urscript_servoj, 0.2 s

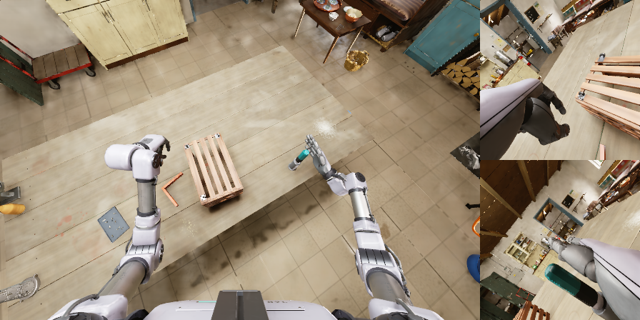R joints 4 32 69 136 -53 -17, 511 -292 180, 23 97 4, 97 -23 0, 49, tips 69 87 87, 31 145 95, 5 157 98, -20 148 94, -45 125 82. L joints 8 14 118 14 -88 0, 495 321 239, 0 5 -100, -99 11 0, 8, tips 15 -30 124, 22 -63 125, 5 -44 74, -11 -40 66, -27 -38 59. Torso joints 702. Base. Head 0 69. Camera 216 0 869, 36 0 -93, 0 -100 0
servoj([0.0701, 0.5511, 1.2103, 2.3722, -0.9168, -0.2998]) # right
rq_move(125) # right
set_thumb([0.069, 0.087, 0.087]) # right
set_index([0.031, 0.145, 0.095]) # right
set_middle([0.005, 0.157, 0.098]) # right
set_ring([-0.020, 0.148, 0.094]) # right
set_little([-0.045, 0.125, 0.082]) # right
servoj([0.1436, 0.2392, 2.0586, 0.2426, -1.5406, -0.0045]) # left
rq_move(234) # left
set_thumb([0.015, -0.030, 0.124]) # left
set_index([0.022, -0.063, 0.125]) # left
set_middle([0.005, -0.044, 0.074]) # left
set_ring([-0.011, -0.040, 0.066]) # left
set_little([-0.027, -0.038, 0.059]) # left
set_torso([0.702])
set_base([0.000, 0.000, 0.0000])
set_head([-0.0006, 1.2015])

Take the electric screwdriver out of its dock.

servoj([0.0340, 0.5340, 1.2836, 2.3472, -0.8713, -0.2814]) # right
set_index([0.031, 0.146, 0.094]) # right
set_ring([-0.021, 0.148, 0.094]) # right
rq_move(232) # left
set_base([0.000, 0.000, 0.0002])
